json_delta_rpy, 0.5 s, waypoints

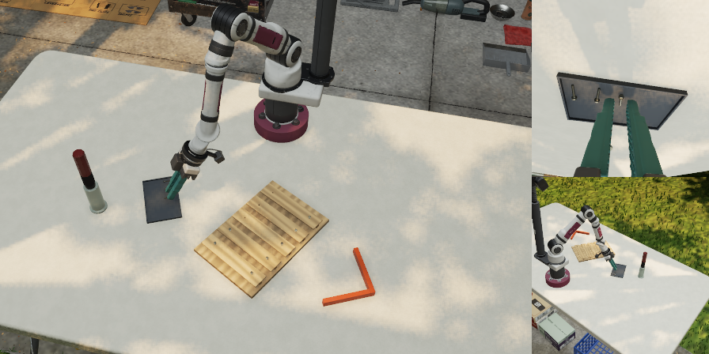R 359 -236 25, 25 -43 -87, 86 51 0, 14. Camera 1215 227 1241, -62 -14 -77, -23 97 1

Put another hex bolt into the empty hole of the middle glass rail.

{"arm": {"position": {"x": 0.4, "y": -1.0, "z": -8.1}}}
